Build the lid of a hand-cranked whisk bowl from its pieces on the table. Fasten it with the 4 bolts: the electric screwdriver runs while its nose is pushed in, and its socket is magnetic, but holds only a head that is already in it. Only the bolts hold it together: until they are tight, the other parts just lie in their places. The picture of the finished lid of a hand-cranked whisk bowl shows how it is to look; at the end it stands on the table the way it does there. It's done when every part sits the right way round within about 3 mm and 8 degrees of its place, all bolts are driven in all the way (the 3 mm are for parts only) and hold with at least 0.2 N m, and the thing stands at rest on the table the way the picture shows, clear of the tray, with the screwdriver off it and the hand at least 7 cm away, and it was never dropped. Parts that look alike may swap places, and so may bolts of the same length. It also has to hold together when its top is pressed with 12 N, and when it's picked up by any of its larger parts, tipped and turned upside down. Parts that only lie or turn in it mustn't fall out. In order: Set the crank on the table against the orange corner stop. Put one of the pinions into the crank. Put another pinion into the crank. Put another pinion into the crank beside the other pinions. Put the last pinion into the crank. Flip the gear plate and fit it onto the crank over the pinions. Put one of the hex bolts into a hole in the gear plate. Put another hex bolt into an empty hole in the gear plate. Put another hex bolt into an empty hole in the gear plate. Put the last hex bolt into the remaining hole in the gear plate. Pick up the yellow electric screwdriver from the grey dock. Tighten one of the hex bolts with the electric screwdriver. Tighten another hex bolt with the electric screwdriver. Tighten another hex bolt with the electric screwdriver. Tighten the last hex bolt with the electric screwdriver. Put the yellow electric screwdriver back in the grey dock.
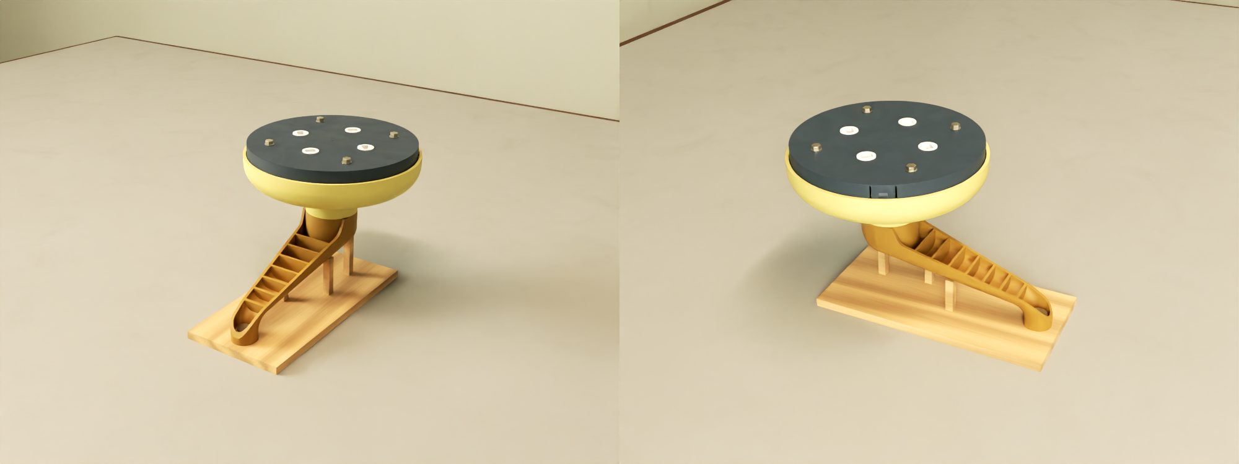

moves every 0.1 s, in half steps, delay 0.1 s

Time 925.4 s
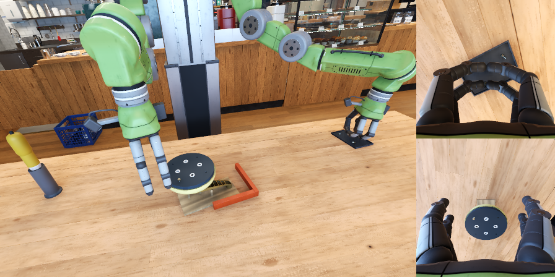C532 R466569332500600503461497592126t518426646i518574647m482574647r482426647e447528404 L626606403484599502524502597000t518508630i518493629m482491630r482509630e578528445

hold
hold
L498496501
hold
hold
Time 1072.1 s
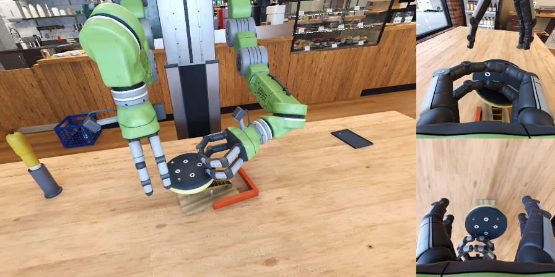C532 R466569332500600503461497592126t518426646i518574647m482574647r482426647e447529404 L490571332413528460458502591000t518509629i518492629m482491630r482509630e537536434

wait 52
L499500502
hold
L499500502
Lt500499500i500501500m500502499r500498499
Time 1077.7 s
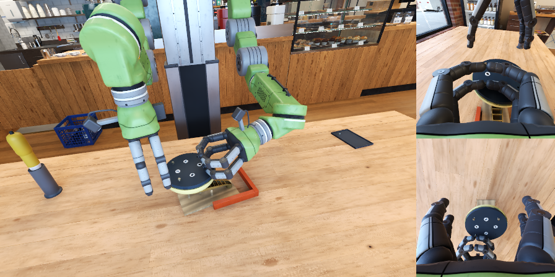C532 R466569332500600503461497592126t518426646i518574647m482574647r482426647e447529404 L489571332413528460458502591000t518509629i518492629m482491630r482509630e537536434

hold
hold
Li500501500m500503499r500497499
hold
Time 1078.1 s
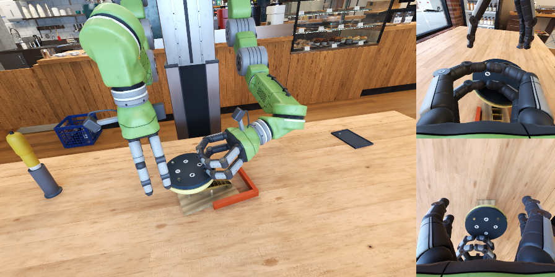C532 R466569332500600503461497592126t518426646i518574647m482574647r482426647e447529404 L489571332413528460458502591000t518508629i518493629m482492630r482509630e537536434

hold
hold
hold
hold
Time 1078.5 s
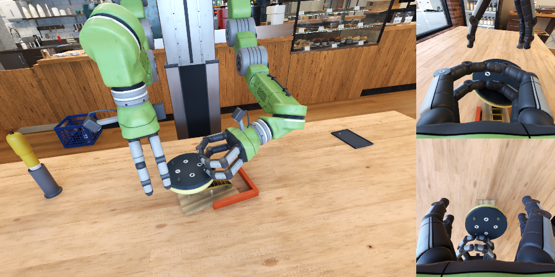C532 R466569332500600503461497592126t518426646i518574647m482574647r482426647e447529404 L489571332413528460458502591000t518508629i518493629m482492630r482509630e537536434

hold
hold
hold
hold
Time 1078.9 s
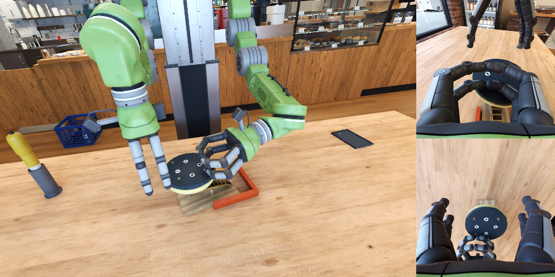C532 R466569332500600503461497592126t518426646i518574647m482574647r482426647e447529404 L489571332413528460458502591000t518508629i518493629m482492630r482509630e537536434

hold
hold
hold
hold
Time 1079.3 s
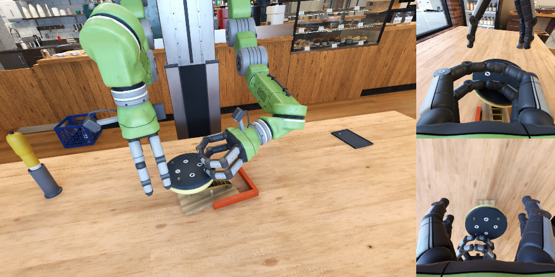C532 R466569332500600503461497592126t518426646i518574647m482574647r482426647e447529404 L489571332413528460458502591000t518508629i518493629m482492630r482509630e537536434

hold
hold
hold
hold
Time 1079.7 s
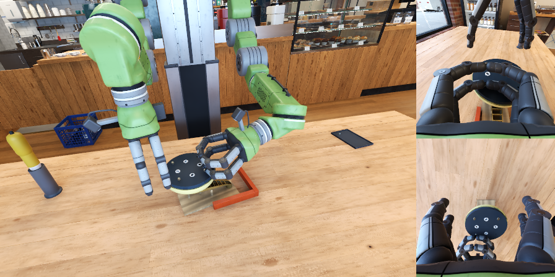C532 R466569332500600503461497592126t518426646i518574647m482574647r482426647e447529404 L489571332413528460458502591000t518508629i518493629m482492630r482509630e537536434

hold
hold
hold
hold
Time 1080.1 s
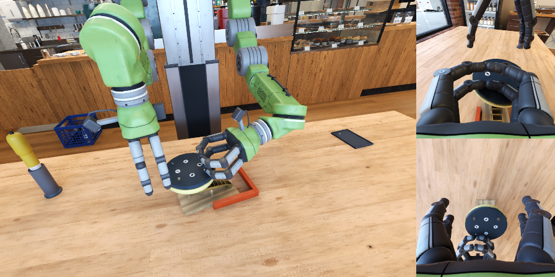C532 R466569332500600503461497592126t518426646i518574647m482574647r482426647e447529404 L489571332413528460458502591000t518508629i518493629m482492630r482509630e537536434

hold
hold
hold
hold
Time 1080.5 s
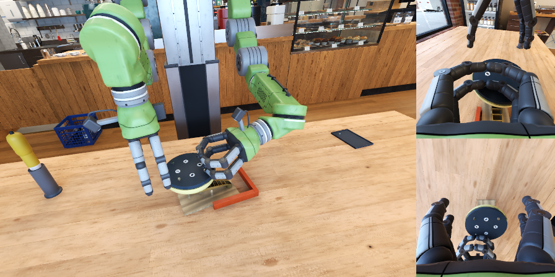C532 R466569332500600503461497592126t518426646i518574647m482574647r482426647e447529404 L489571332413528460458502591000t518508629i518493629m482492630r482509630e537536434

hold
hold
hold
hold
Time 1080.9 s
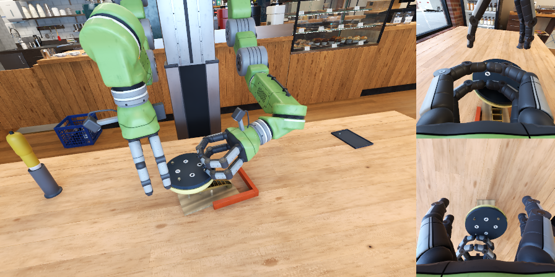C532 R466569332500600503461497592126t518426646i518574647m482574647r482426647e447529404 L489571332413528460458502591000t518508629i518493629m482492630r482509630e537536434

hold
hold
hold
hold
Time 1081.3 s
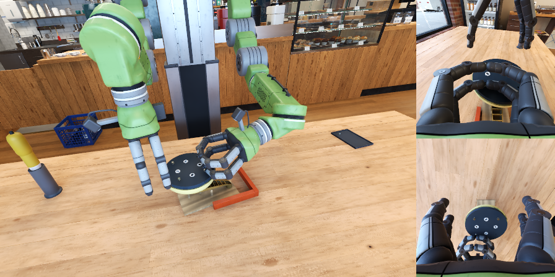C532 R466569332500600503461497592126t518426646i518574647m482574647r482426647e447529404 L489571332413528460458502591000t518508629i518493629m482492630r482509630e537536434

hold
hold
hold
hold
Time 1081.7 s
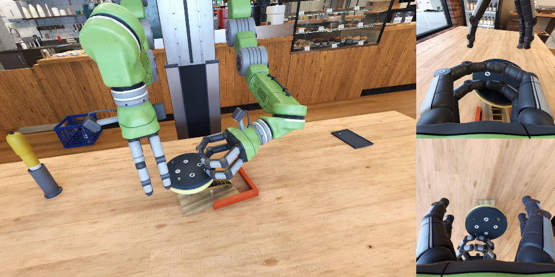C532 R466569332500600503461497592126t518426646i518574647m482574647r482426647e447529404 L489571332413528460458502591000t518508629i518493629m482492630r482509630e537536434

hold
hold
hold
hold
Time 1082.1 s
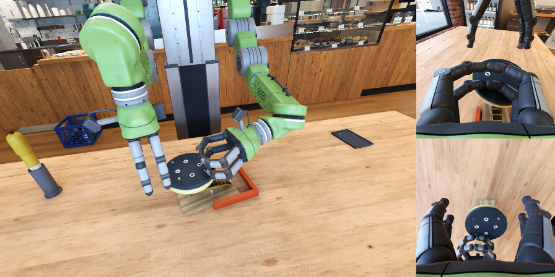C532 R466569332500600503461497592126t518426646i518574647m482574647r482426647e447529404 L489571332413528460458502591000t518508629i518493629m482492630r482509630e537536434

hold
hold
hold
hold
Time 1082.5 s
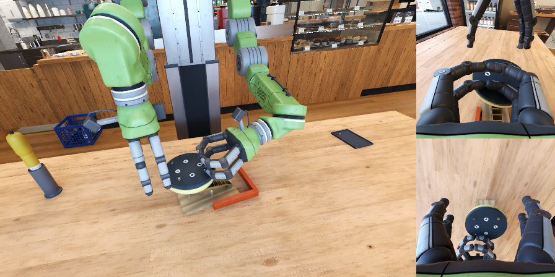C532 R466569332500600503461497592126t518426646i518574647m482574647r482426647e447529404 L489571332413528460458502591000t518508629i518493629m482492630r482509630e537536434

hold
hold
hold
hold
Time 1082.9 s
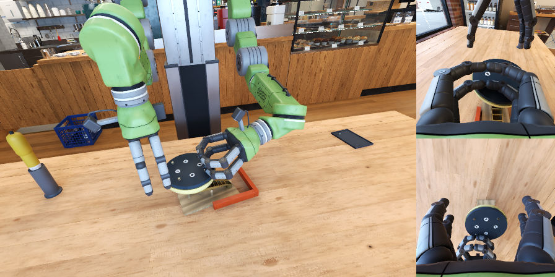C532 R466569332500600503461497592126t518426646i518574647m482574647r482426647e447529404 L489571332413528460458502591000t518508629i518493629m482492630r482509630e537536434

hold
hold
hold
Lm500502499r500498499
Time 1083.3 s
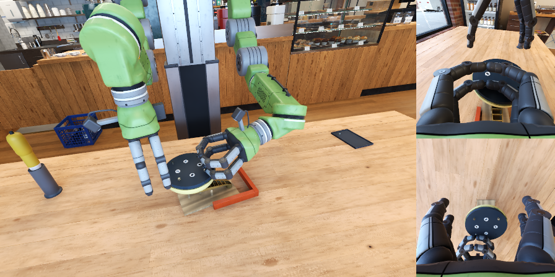C532 R466569332500600503461497592126t518426646i518574647m482574647r482426647e447529404 L489571332413528460458502591000t518508629i518493629m482492630r482509630e537536434

Lt500502501i500498501m500499500r500501500
Lt500505501i500494501m500496500r500504500
Lt500506501i500493501m500495500r500505500
hold
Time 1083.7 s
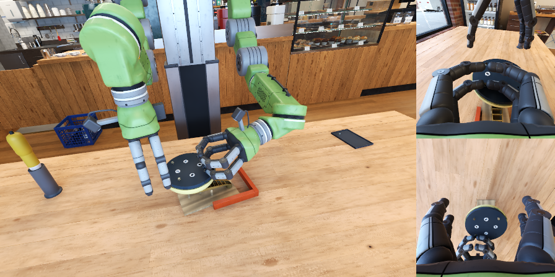C532 R466569332500600503461497592126t518426646i518574647m482574647r482426647e447529404 L489571332413528460458502591005t518511630i518490630m482490630r482510630e537536434

Li500497501
hold
hold
hold
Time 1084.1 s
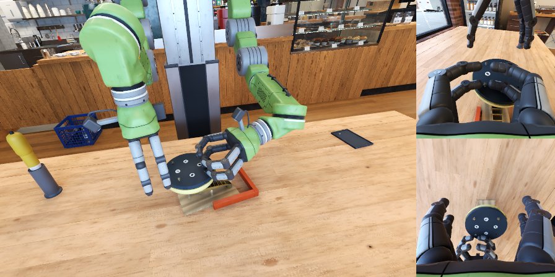C532 R466569332500600503461497592126t518426646i518574647m482574647r482426647e447529404 L489571332413528460458502591012t518514630i518486631m482487630r482514630e537536434

hold
hold
hold
hold
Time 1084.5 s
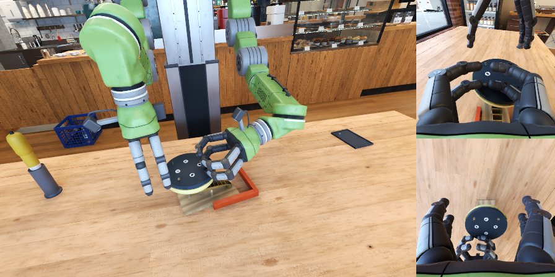C532 R466569332500600503461497592126t518426646i518574647m482574647r482426647e447529404 L489571332413528460458502591012t518514630i518486631m482487630r482514630e537536434

hold
hold
hold
hold
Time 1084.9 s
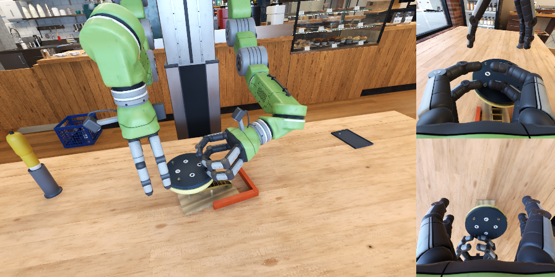C532 R466569332500600503461497592126t518426646i518574647m482574647r482426647e447529404 L489571332413528460458502591012t518514630i518486631m482487630r482514630e537536434

hold
hold
hold
hold
